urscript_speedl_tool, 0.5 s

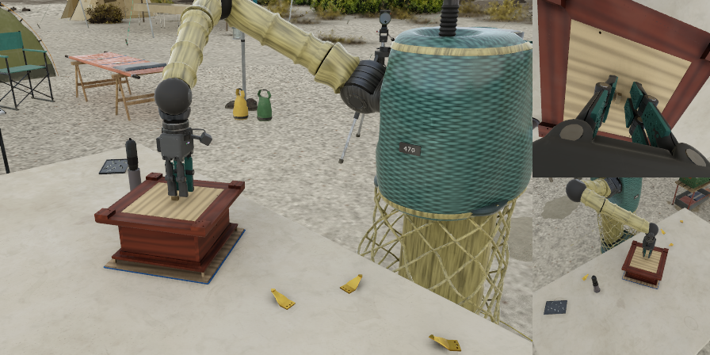R -222 482 1147, 0 100 -1, -26 -1 -96, 24. Base. Camera 661, 0 37 93, 100 1 0

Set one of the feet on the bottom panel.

speedl(in_tool([0.177, 0.026, -0.041, 0.01, 0.00, -0.38]), a=5)
rq_move(159)
set_base([0.000, 0.000, 0.000])
